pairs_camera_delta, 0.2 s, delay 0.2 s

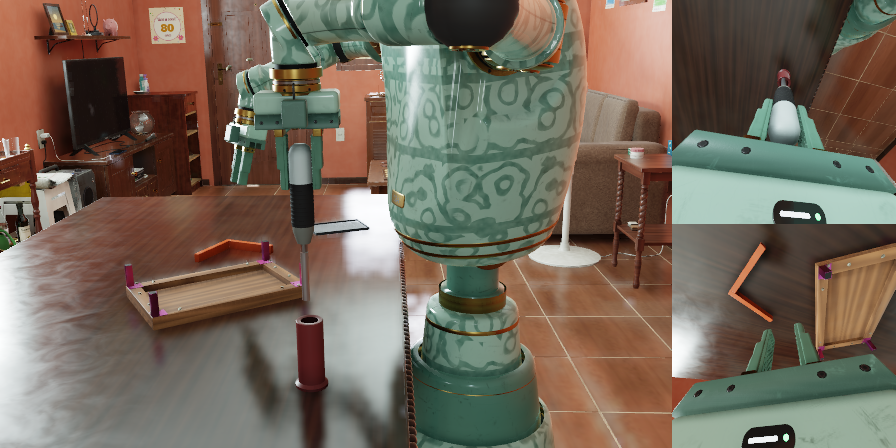R -217 -103 1545, -19 98 12, 51 20 -84, 29. L -48 -60 945, 3 96 28, 100 -1 -7, 32. Base. Camera 483, -3 -97 -26

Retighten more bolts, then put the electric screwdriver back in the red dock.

R: position x=+0 y=+0 z=+0 rotation rx=+0.1 ry=+0.0 rz=-0.1 | L: position x=+2 y=+9 z=-5 grip=-10 | base forward=+0 left=+0 turn_left=+0.0
